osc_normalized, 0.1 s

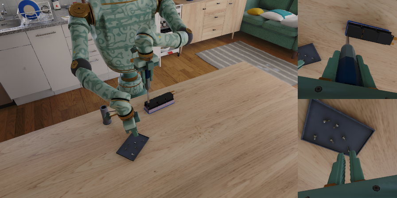R 591 -201 836, 2 20 -98, -96 27 3, 10. L 430 -50 987, 0 0 -100, -7 100 0, 29. Base. Camera 1171 -382 1517, -71 32 -63, 45 89 -5

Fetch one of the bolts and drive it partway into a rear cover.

[0.001, 0.004, -0.006, 0.005, -0.008, 0.095, 0.82, 0.000, 0.000, 0.000, 0.000, 0.000, 0.000, 1.00, 0.000, 0.000, 0.000]
